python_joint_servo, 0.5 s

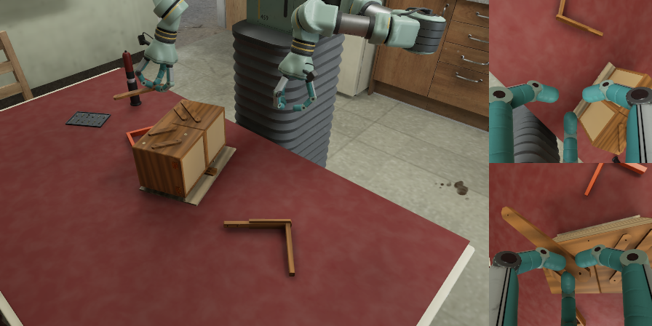R joints 106 8 -108 76 -119 95 64, 614 -34 288, 30 -14 -95, -85 40 -33, 17, tips 0 -15 129, 16 6 131, -16 5 131. L joints 98 70 -89 127 -130 103 25, 447 332 290, 32 -1 -95, 95 -1 32, 34, tips 0 25 133, 22 -12 132, -22 -13 133. Torso joints 398. Base. Camera 1216 899 835, -58 -54 -61, -68 73 -1
right.servo_j([1.852, 0.137, -1.881, 1.330, -2.070, 1.663, 1.121])
right.gripper.move(0.017)
right.move_thumb(0.000, -0.015, 0.129)
right.move_index(0.016, 0.006, 0.131)
right.move_middle(-0.016, 0.005, 0.131)
left.servo_j([1.717, 1.216, -1.545, 2.211, -2.264, 1.793, 0.429])
left.gripper.move(0.034)
left.move_thumb(0.000, 0.025, 0.133)
left.move_index(0.022, -0.012, 0.132)
left.move_middle(-0.022, -0.013, 0.133)
torso.move(0.398)
base.move(0.000, 0.000, 0.000)

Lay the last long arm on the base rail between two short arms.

right.servo_j([1.852, 0.140, -1.881, 1.332, -2.070, 1.662, 1.121])
right.gripper.move(0.002)
right.move_thumb(0.000, -0.015, 0.130)
right.move_index(0.010, 0.006, 0.128)
right.move_middle(-0.009, 0.005, 0.127)
left.servo_j([1.717, 1.215, -1.545, 2.212, -2.265, 1.795, 0.431])
base.move(0.000, 0.019, 0.000)
